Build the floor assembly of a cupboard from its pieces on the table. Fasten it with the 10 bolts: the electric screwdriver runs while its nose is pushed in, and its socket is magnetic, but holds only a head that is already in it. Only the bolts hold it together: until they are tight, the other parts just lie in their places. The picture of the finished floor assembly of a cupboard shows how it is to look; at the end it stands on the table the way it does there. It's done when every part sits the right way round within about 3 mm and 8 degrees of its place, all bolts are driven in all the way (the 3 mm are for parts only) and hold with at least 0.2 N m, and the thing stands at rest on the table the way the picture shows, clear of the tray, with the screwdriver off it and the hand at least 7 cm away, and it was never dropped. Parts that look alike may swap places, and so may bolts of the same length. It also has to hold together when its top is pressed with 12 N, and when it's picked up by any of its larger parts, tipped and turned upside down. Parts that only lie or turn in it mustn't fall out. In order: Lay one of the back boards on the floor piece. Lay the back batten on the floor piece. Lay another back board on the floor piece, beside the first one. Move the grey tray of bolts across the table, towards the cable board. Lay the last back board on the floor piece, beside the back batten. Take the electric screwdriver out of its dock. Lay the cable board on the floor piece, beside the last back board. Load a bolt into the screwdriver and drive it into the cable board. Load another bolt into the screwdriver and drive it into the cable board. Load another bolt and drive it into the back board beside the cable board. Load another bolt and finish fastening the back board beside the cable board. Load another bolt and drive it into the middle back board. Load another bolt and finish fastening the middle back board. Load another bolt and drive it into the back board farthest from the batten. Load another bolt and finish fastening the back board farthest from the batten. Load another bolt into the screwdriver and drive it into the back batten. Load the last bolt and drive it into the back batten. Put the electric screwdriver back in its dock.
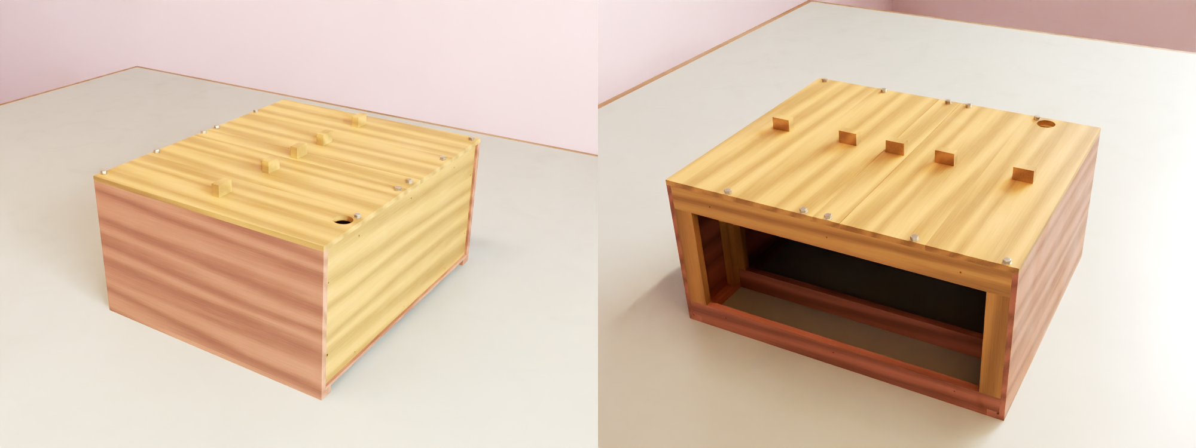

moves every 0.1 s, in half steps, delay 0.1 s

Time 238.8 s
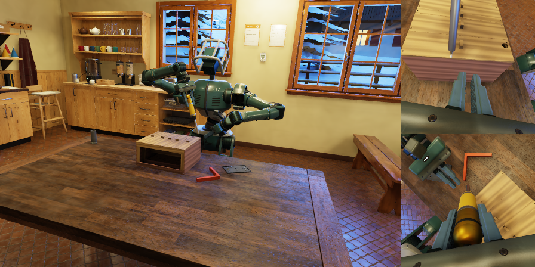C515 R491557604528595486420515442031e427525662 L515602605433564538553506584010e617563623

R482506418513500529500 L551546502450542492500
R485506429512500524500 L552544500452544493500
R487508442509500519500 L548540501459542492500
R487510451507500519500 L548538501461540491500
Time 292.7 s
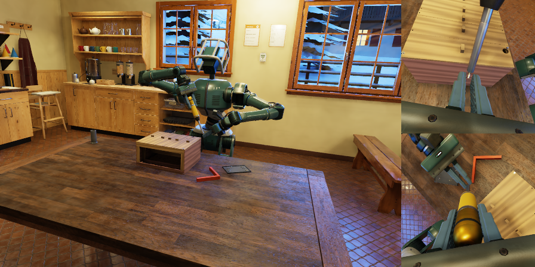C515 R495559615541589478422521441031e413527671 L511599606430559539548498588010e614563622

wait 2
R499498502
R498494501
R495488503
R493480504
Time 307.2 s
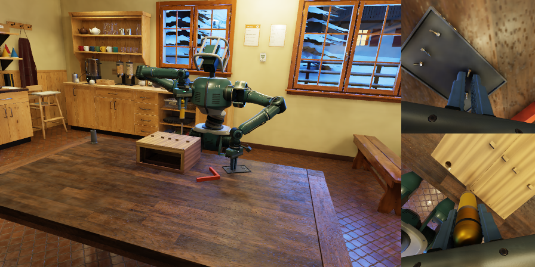C515 R478570651501600499418500443031e407520681 L557649600500600498431499428011e616553621

R498500499
R501500496 L500502500
R503500497
R504500499
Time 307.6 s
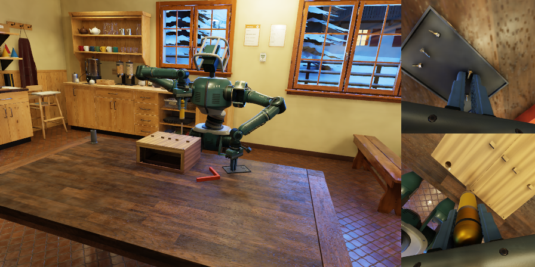C515 R478570650501600500418501443031e407520681 L557649600500600498431499428011e616554621

R501500502
hold
hold
R498502499
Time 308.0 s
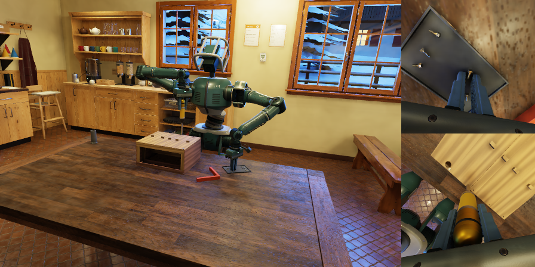C515 R478570651501600499418500443031e407520681 L557649600500600498431499428011e616554621

R498506499
R498510499
R500510500
R500508500
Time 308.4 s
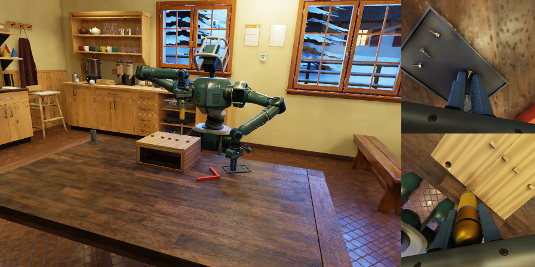C515 R478571651501600499418500443031e407520681 L557649600500600498431499428011e616554621

R500508500
hold
R500508500
R500508500
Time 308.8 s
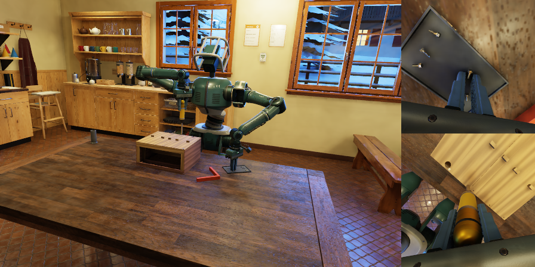C515 R478571651501600499418500443031e407520681 L557649600500600498431499428011e616554621

hold
hold
R500510500
hold
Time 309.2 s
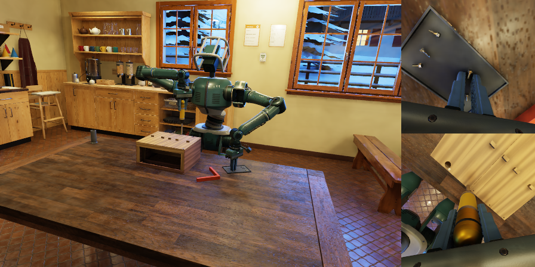C515 R478572651501600499418500443031e407520681 L557649600500600498431499428011e616554621

hold
hold
R498508499
hold
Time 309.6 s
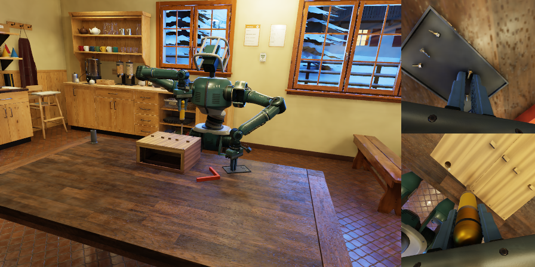C515 R478572651501600499418500443031e407520681 L557649600500600498431499428011e616554621

R500508500
hold
R500508500
R500510500
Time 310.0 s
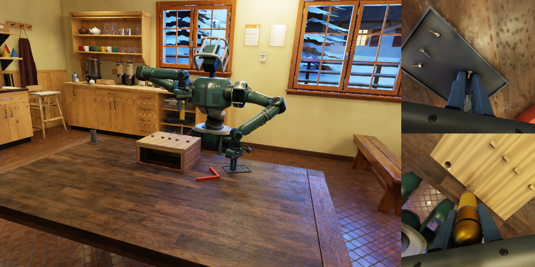C515 R478572651501600499418500443031e407520681 L557649600500600498431499428011e616554621

hold
hold
hold
hold
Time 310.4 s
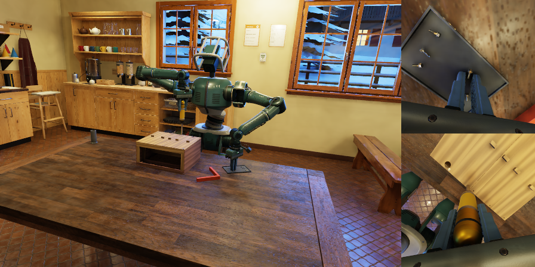C515 R478572651501600499418500443031e407520681 L557649600500600498431499428011e616554621

hold
R500510500
hold
hold
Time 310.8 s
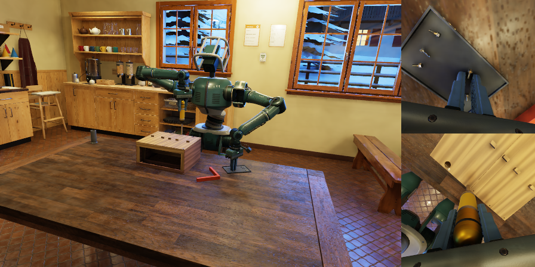C515 R478572651501600499418500443031e407521681 L557649600500600498431499428011e616554621

hold
hold
hold
hold
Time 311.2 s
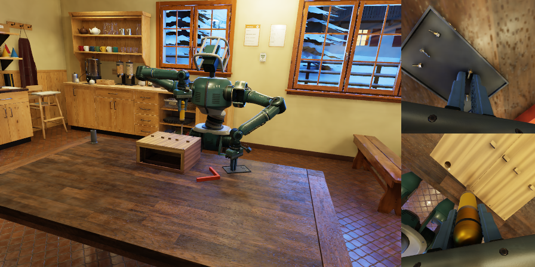C515 R478572651501600499418500443031e407521681 L557649600500600498431499428011e616554621

hold
hold
hold
hold
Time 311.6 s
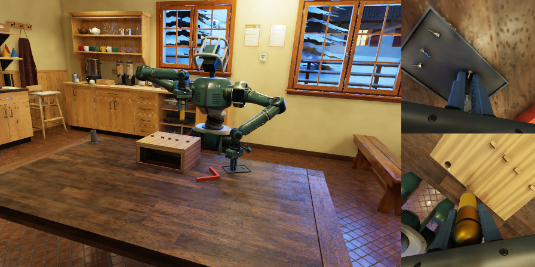C515 R478572651501600499418500443031e407521681 L557649600500600498431499428011e616554621

hold
hold
hold
hold
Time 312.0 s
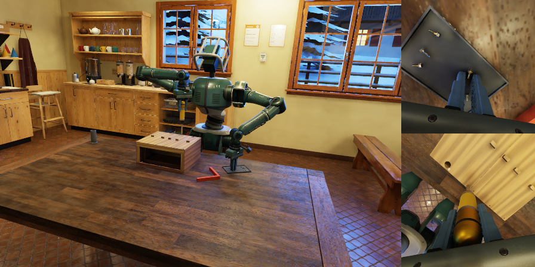C515 R478572651501600499418500443031e407521681 L557649600500600498431499428011e616554621

hold
hold
R500504500
R500500500
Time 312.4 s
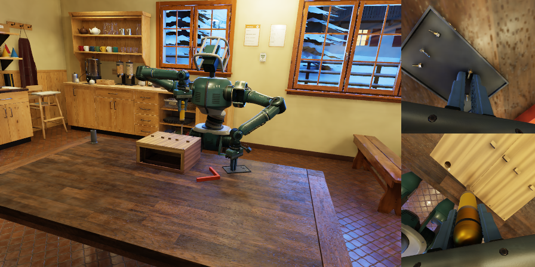C515 R478572651501600499418500443031e407521681 L557649600500600498431499428011e616554621

R500498500
R500498500
hold
hold
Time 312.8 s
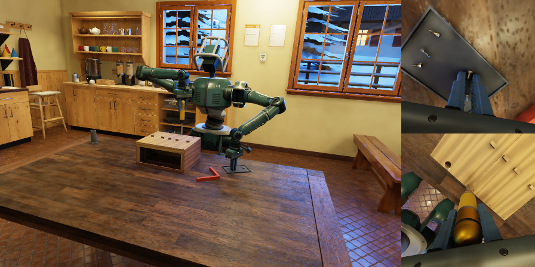C515 R478572651501600499418500443031e407520681 L557649600500600498431499428011e616554621

R500500500
hold
hold
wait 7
L500502500500500500490
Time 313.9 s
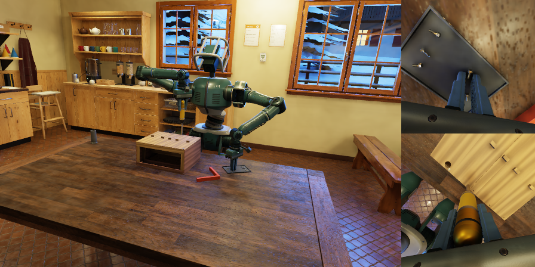C515 R478572651501600499418500443031e407520681 L557649600500600498431499428011e616554621

hold
hold
hold
hold
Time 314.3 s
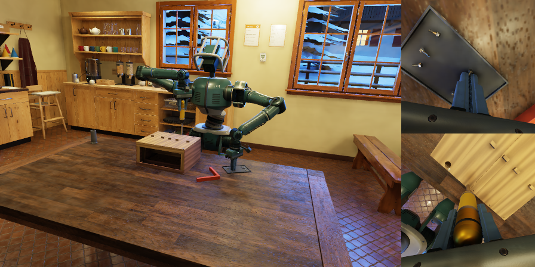C515 R478572650501600499418500443031e407520681 L557649600500600498431499428002e616554621

L499494502
L499482502
L500472500
L500470500
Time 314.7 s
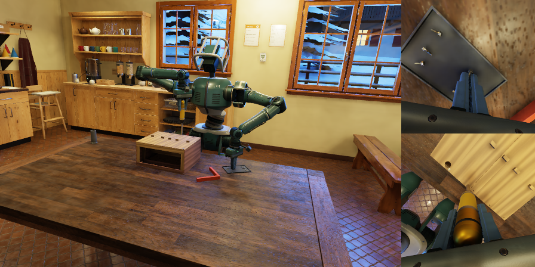C515 R478572650501600499418500443031e407520681 L557646600500600498431499428002e617552622

L500478500
hold
hold
hold
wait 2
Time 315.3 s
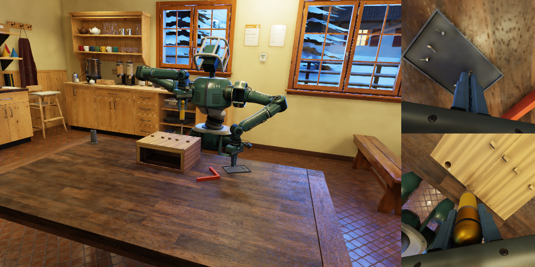C515 R478572650501600499418500443031e407520681 L557643600500600498431499428002e618551623

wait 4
R492500500502500494500 L494494500501510504500
R482500497502500486500 L486486504504524507500
R468504497503500476500 L477474508504542514500
R455506497503500468500 L470466510505560518500e509486505
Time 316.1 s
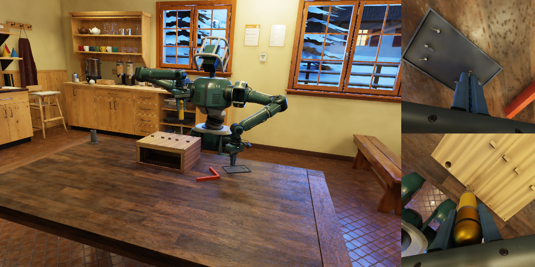C515 R474572650510599501418509443031e402525686 L554640601495600501420496441002e619551623

R449512498504500464500 L466460511505572524500
R447518497505500462500 L461456512502578528500
R453518497506500466500 L462456510499580531500
R463516498505500474500 L463456506495580532500
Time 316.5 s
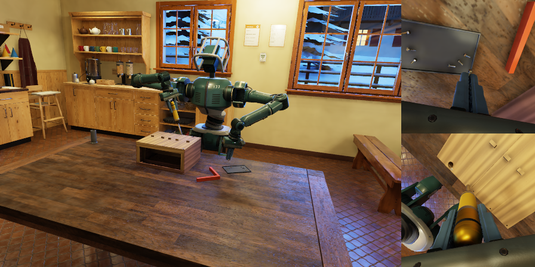C515 R463573649538593503424532444031e392537702 L545631603478597510403479491002e621549625

R476510497505500483500 L462458504492578535500
R486504498503500490500 L459458505489578538500e503500503
R494492498 L457460504485576539500
R498480499 L457460504480574540500
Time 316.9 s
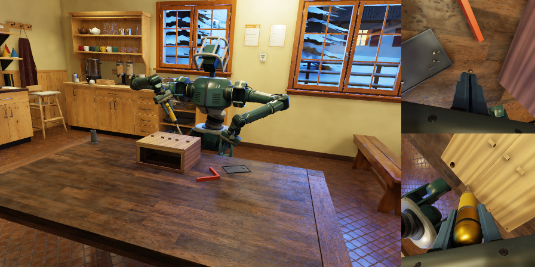C515 R459574649546589504427540444031e391539707 L536622604461590520423457546002e622549625

R503466497 L458462502478572541500
R506454493498500499500 L456460500475572543500
R524452480494500500500 L454462501472570546500
R545456461489502501500 L452462501470566547500
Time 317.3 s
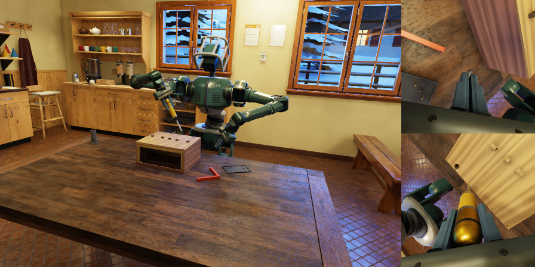C515 R461566647545589503427539444031e392536703 L526613606447580529473452583002e621553625

R559460446487504502500 L452462501465562548500
R560462442485504502500e531466442 L450460500463560550500
R558462442485504502500 L452460499463554548500e484518491
R558464442485504502500 L459464499466548544500
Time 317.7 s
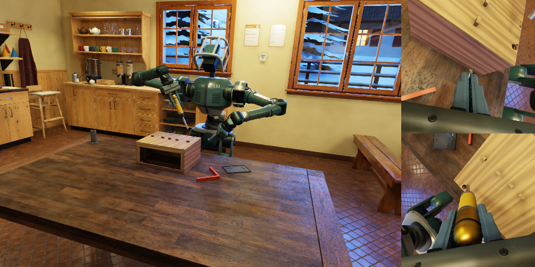C515 R473558635543590493425531442031e398529691 L516604606435567536526475593002e617558623

R561466440485504502500 L467472499471536535500
R561468440485502502500 L475484501478526527500
R557470446485502500500 L484488499487514517500
R553478453487504501500
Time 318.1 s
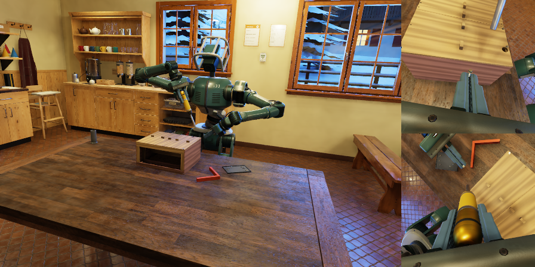C515 R486552623541589483423524441031e407523679 L511600606430559539547498588002e615560622

R538494467489502501500
R522510481
R509514492 L499500502
hold
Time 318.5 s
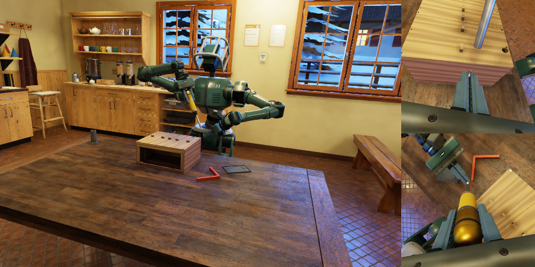C515 R492553618540589478422521440031e411522674 L511600606429559539547498588002e615561622

hold
hold
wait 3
L500500500500502500500
hold
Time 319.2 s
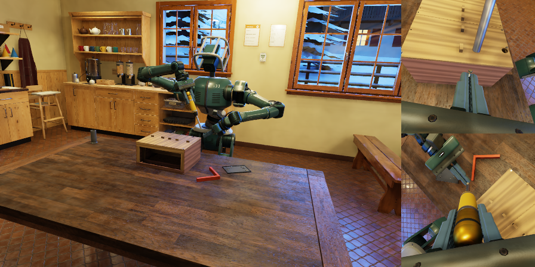C515 R492553618540589478422521440031e411522674 L511600607429559539547498588002e615560622

hold
hold
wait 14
R505510497
R510522493
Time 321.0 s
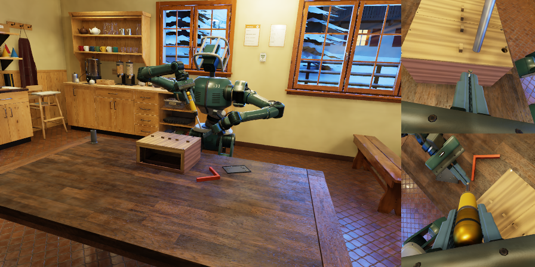C515 R492553618541589478422521440031e411522674 L511600607430559540548498588002e615561622

R513528491
R512524495
R509518498
R506510500501502498500 L500498500
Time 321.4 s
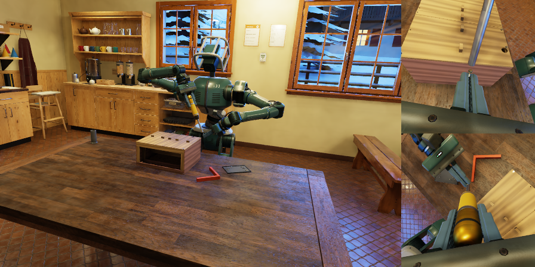C515 R495559616541589478422521440031e412524672 L511600607430559540548498588002e615561622

R504504499508518494500
R502500501515536492500
R499500502520544489500e502484507
R499500502520546489500
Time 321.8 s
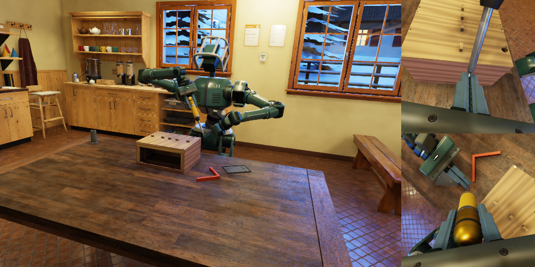C515 R495560616541589478415528456031e413523673 L511600606430559539548498588002e615561622

R500500500520546489500
R500500500520546489500
R500500500520546489500
R500500500522546490500
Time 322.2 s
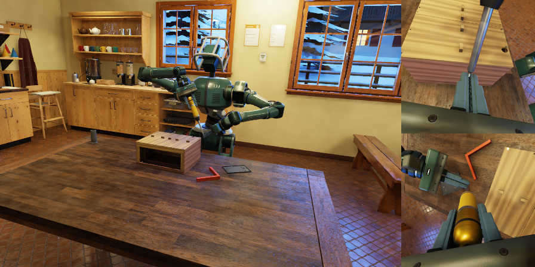C515 R495560615541588477409540492031e413521674 L511600606430559539548498588002e615561622

R502500501522546490500
R502500501520546489500
R502500501520546489500
R500498500520544489500
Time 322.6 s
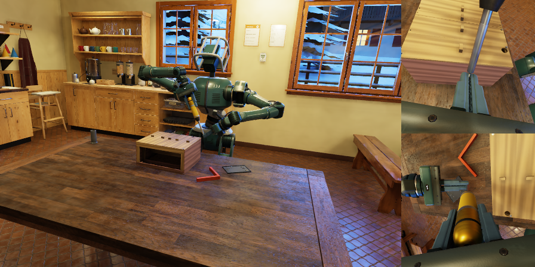C515 R495560614540589477416546529031e413519674 L511600606430559540548498588002e615561622

R500498500512528493500
R500500500505510497500
R500498500502502501500
R500496500
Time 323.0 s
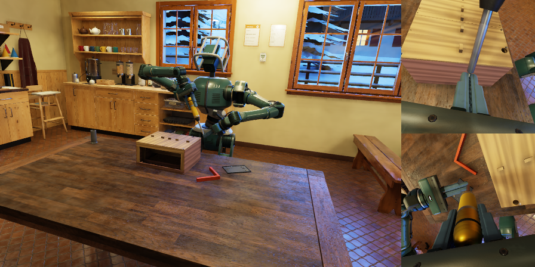C515 R495560614540589477425546547031e414518674 L511600606430559540548498588001e615561622

hold
hold
hold
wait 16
L500502500500500500515
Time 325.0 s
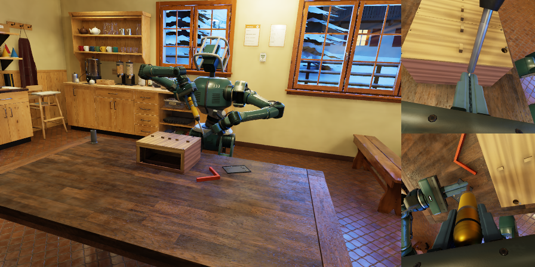C515 R495559614540589478424546547031e414518674 L511600606430559540548498588001e615561622

L500502500500500500509
hold
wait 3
R499494502
R497490503
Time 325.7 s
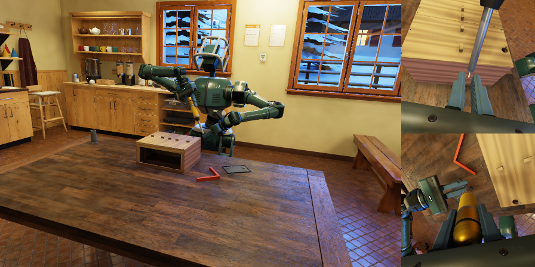C515 R495559614540589478424545547031e414518674 L511600606430559540548498588010e615561622

R495484505
R492480506
R484480498501500502500 L502498499
R476488481504500507500 L507498498
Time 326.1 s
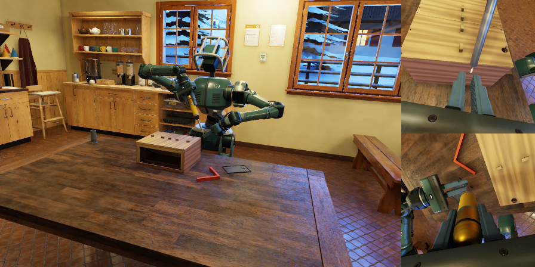C515 R493556615539589478424545547031e413517676 L511600606430559540548498588010e615561622

R467496463506500514500 L516500496506492493500
R457500448511500520500 L525502499518480482500
R448500441512500522500 L537502500529466471500
R445502438512500524500 L549502502540452462500
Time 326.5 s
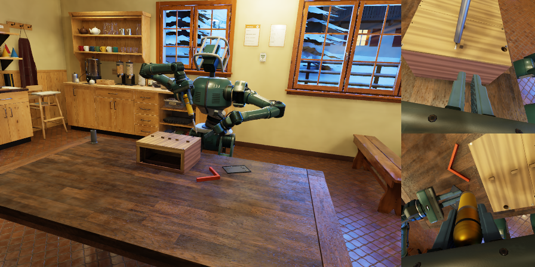C515 R486556606529595484419533549030e420516670 L515600606431562538539487591010e618558624

R445504436511500526500 L559502504546442457500e538462521
R447506437513500527500e566496459 L563502506546438455500
R450510442512500524500 L563504506546436457500e536472527
R453510445510500522500e565504461 L559506504543434458500
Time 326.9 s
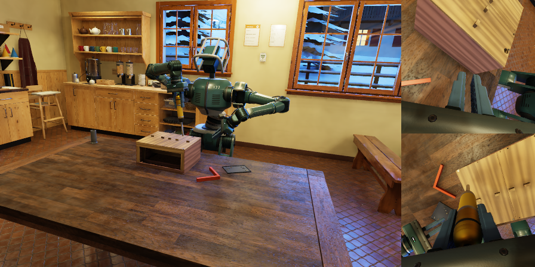C515 R474557592511599494415512551031e433516661 L527600606437571531490452587010e626550629

R462518458508500517500 L557514504543432460500
R480518476503500511500 L554514501540430462500
R492520491 L553524505538428461500
L551526504536426462500
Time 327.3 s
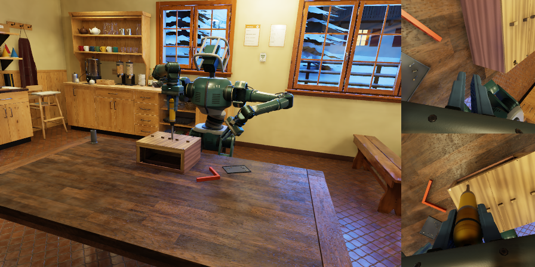C515 R468562585500600499414500552031e440518656 L538604606445580524437441551010e632547634

L547530503535424464500
L545534503532422468500
L544538500530420469500
L542542500527420470500
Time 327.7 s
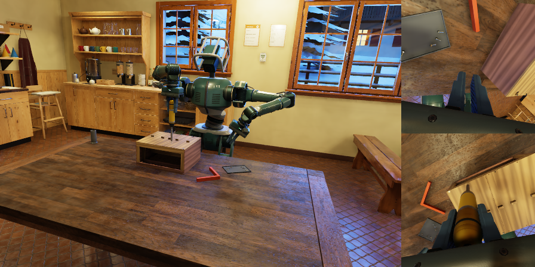C515 R468563585500600499414501552031e440518656 L549611606454587516411455493010e636547639

L539546501525418472500
L537550502522416473500
L535552502522416475500
L537554502519414476500
